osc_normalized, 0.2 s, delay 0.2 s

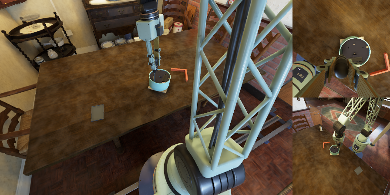R 574 -113 232, -16 -11 -98, 52 -85 1, 36. Base. Camera 48 180 670, 56 -25 -79, -41 -91 0

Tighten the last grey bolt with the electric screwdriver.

[0.002, -0.001, -0.006, 0.000, 0.000, 0.000, 0.70, 0.000, 0.000, 0.000]
